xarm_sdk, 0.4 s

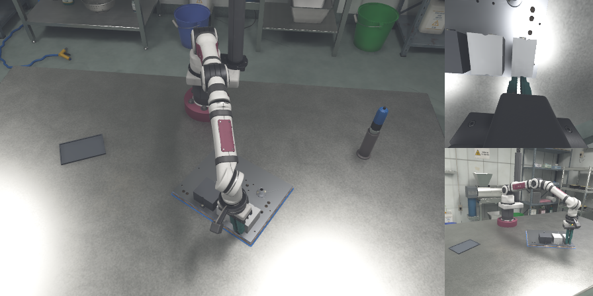R 528 161 41, -6 12 -99, 51 86 7, 6. Camera 1034 167 965, -65 -7 -76, -10 99 0
arm.set_servo_cartesian([528.4, 160.8, 41.1, 176.0, -6.6, 149.8])
arm.set_gripper_position(63)

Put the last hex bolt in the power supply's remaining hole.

arm.set_servo_cartesian([528.0, 160.6, 39.4, 174.5, -5.4, 150.0])
arm.set_gripper_position(0)
